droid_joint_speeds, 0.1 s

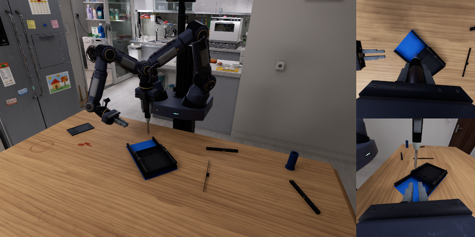R joints 9 55 -25 97 62 81 13, 440 -149 141, -3 94 -35, 99 8 12, 13. L joints -34 38 -3 94 -17 60 42, 435 -2 255, 0 -1 -100, 1 100 -1, 32. Torso joints 552. Base. Camera 1301 503 723, -83 -32 -46, -37 93 3

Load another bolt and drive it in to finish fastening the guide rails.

[-0.81, -0.83, -0.53, 0.43, -0.68, -0.80, -0.02, 0.89, 0.19, -0.14, -0.07, 0.35, -0.07, -0.26, -0.15, 1.00, 0.000, 0.000, 0.000, 0.00]
